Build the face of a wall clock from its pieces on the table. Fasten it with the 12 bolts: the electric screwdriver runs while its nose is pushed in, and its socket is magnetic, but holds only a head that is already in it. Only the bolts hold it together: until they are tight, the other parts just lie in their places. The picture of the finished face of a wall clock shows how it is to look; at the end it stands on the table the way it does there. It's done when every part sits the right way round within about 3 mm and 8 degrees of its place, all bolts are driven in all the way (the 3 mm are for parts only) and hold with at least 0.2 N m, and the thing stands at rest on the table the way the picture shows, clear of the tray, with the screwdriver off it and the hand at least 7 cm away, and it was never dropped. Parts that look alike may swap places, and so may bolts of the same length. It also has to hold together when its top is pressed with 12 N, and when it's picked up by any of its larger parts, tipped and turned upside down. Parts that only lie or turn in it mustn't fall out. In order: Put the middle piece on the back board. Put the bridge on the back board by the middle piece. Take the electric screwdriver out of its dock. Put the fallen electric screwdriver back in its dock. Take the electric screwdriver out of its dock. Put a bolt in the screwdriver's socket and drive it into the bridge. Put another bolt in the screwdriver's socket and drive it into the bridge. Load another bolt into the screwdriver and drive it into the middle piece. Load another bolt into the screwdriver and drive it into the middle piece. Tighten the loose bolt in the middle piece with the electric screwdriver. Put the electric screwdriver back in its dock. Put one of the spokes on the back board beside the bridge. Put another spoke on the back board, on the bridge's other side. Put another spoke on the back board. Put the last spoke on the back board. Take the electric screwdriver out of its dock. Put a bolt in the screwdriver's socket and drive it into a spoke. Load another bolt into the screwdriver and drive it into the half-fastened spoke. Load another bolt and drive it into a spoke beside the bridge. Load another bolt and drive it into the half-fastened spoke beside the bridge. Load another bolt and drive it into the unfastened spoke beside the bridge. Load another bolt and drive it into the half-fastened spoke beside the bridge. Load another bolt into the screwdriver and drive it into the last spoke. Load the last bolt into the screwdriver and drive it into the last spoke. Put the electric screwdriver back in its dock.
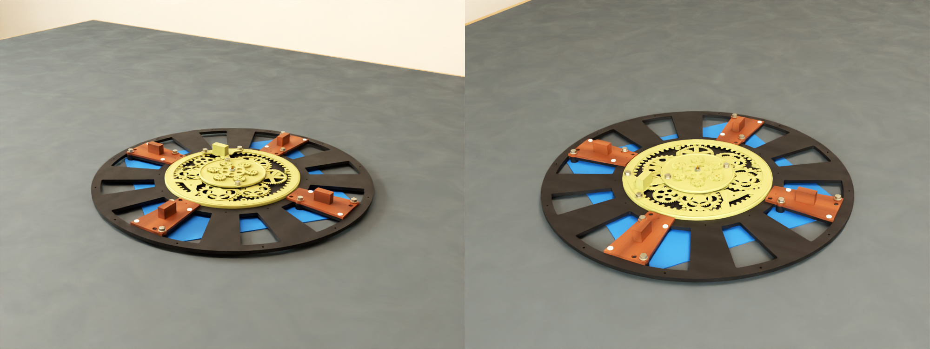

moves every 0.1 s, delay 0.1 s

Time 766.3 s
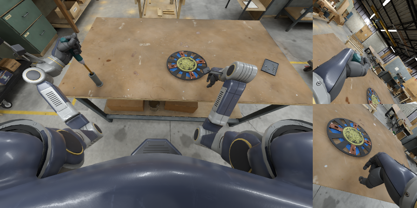C564 R575622344500600500518500598014t515527624i515567625m506544574r490540566l478539559e558627269 L417573367591495542542510410000t534434600i520461567m505462567r490467563l478468560e424622271 E500564

L501476498t499498500
L501483498
L501490499m500493489
hold
hold
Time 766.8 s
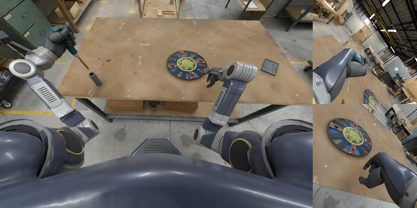C564 R575622344500600500518500598014t515527624i515567625m506544574r490540566l478539559e558627269 L417564367591495542542510410000t534435602i520461567m505462567r491467563l478468560e420620275 E500564

Li501492490
Lt500498499
Ll500491486
hold
Li501493490
hold
hold
hold
Lt499498498
Lr499490490
hold
Lt498498499
hold
Li501493489
hold
hold
Lt499498499
hold
hold
hold
hold
Ll499491487
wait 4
Ll500491486
Lt499497498
Lr499489491
hold
Ll501491486
Li500492490
hold
hold
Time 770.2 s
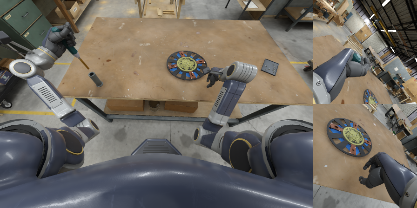C564 R575622344500600500518500598014t515527624i515567625m506544574r490540566l478539559e558627269 L417564367591495542542510410000t534435602i520461566m505462567r491467563l478468560e420620275 E500564

hold
hold
Ll500491486
hold
hold
Li501493490
hold
hold
Lt500497498r498490490
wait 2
Rt500496501i500505501
Rt500485502i500517502
Rt500472501i500529500 Lt499498498
Rt500468498i500530497
Rt500476497i500520497
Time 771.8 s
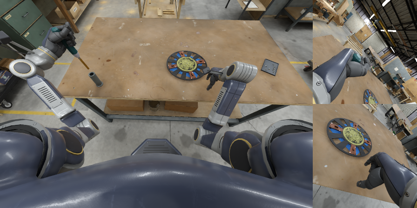C564 R575622344500600500518500598047t515505626i515591627m506544574r490540566l478539559e558627269 L417564367591495542542510410000t535434601i520461567m505462567r490467563l478468560e420620275 E500564

Lr499489491
Lt498498499
hold
hold
Lt499498500
R501500500t500513501i500492501 L497500497500499501500
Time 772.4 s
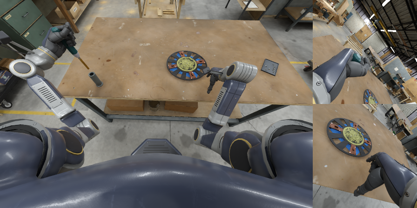C564 R575622344500600500518500598071t515488623i515604624m506544574r490540566l478539559e558627269 L417564367591495542542510410000t534435601i520461567m505462567r491467563l478468560e420620275 E500564

R501501501t500517500i500488501 L490504495500496501500
R502502504500501500500t500514497i500490500 L485507494500495501500
R502503507t500510492i500494498 L483508494500494500500
R503504509500501500500t500510486i500492488 L487506495t499497498
R503504510500502500500t500504494i501490485 L495502497500498501500
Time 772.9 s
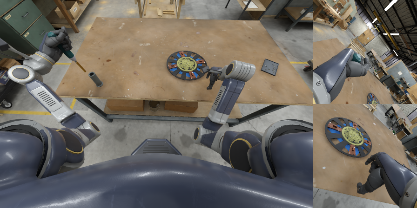C564 R576624348500600500519500598039t515511616i515586623m506544574r490540566l478539559e558627270 L410568365587495549549510414000t534435603i520461567m505462567r491467563l478468560e421621272 E500564

R503504511t500503493i500497492 Li501493489
R504504512501502500500t500502497i500500498 Lt499497497r499490490
R505506516501502500500t500508495i500497501m500500499r500500499
R506510523501503500500t501512496i502488499m500500497r500500497l501500498
R507510524500504500500t502516495i503482496
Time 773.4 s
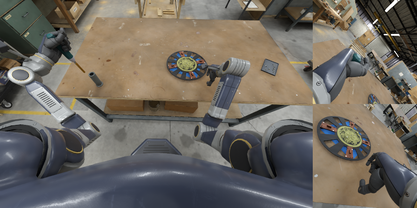C564 R578627355500600500522500597029t515518608i515579614m506544573r490540565l478539559e558626273 L409568365587495550550511414000t534434601i520461566m505462567r491467563l478468560e421621272 E500564

R505508518t502514495i503485493m500500497r500500497l501500497
R503504510501501500500t501511496i502486489m500500497r500500497 Ll499491486
R502501503t502513496i502491492m500500497r500500497l500500498
Rt502511497i501494496m500500497r500500497l500500498
Rt501509498i500497500m500500497r500500497l500500498 Ll500491486
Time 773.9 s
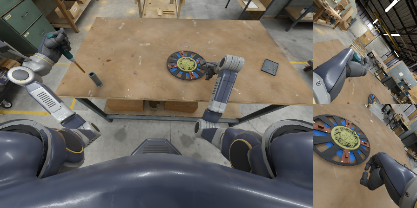C564 R580630362500600500526500597000t518540602i519556602m506544568r490540560l479539555e559624277 L410568365587495550550510414000t534434601i520461566m505462567r491467563l477468560e421621272 E500564

Rt500506499i500496501m500500497r500501497l500501498
Rt500503499i500497501m500500497l500501498 B500499500
Rt499490504i499505504m500500506r500500505l500499504 Lt499498499m500493489 B501495500
Ri499506504r500500506l500499505 B503488500
Ri499505503 Lr499489491 B505481500
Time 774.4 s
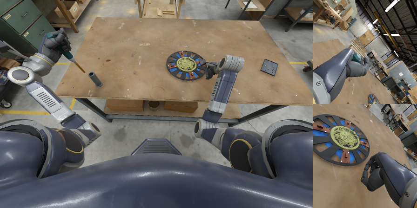C564 R580630362500600500526500597000t518539604i519558606m507543568r491540561l479539555e559624276 L410568365587495550550510414000t534435602i520461566m506462567r491467563l477468560e422621272 E500564

Rm500500502r500500502l500500502 B506474500
Rm500500502r500500502l500500502 B508467500
Rm500500502 B509461500
Rm500500502r500500502 Ll501491486 B511455500
Rl500500501 B512450500
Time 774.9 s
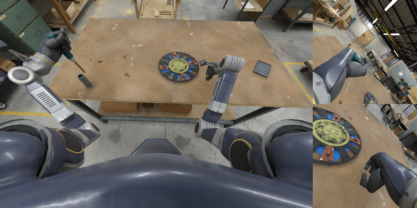C564 R580630362500600500526500597003t517533606i518561608m507543573r490540565l479539559e560624277 L410568365587495550550510414000t534435602i520461566m506462567r491467563l478468560e422621272 E500564

B513445500
B514441500
Li501492490 B515438500
B516435499
B516433499
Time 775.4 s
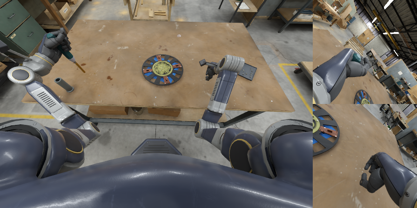C564 R580630362500600500526500597004t517533606i518561608m507543574r490540566l479539560e556624276 L410568365587495550550510414000t534435602i520461566m506462567r491467563l478468560e418621271 E500564

B516431500
B516431500
B517431500
B517431500
B516433500
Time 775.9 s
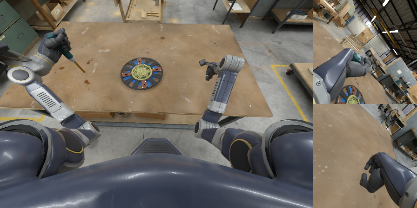C564 R580630362500600500526500597004t517533606i518561608m507543574r490540566l479539560e555624276 L409568365587495550550511414000t534435602i520461566m506462567r491467563l478468560e417621271 E500564

Ll500491486 B515435500
L500499498 B515438500
B514442500
B513446500
B512451500
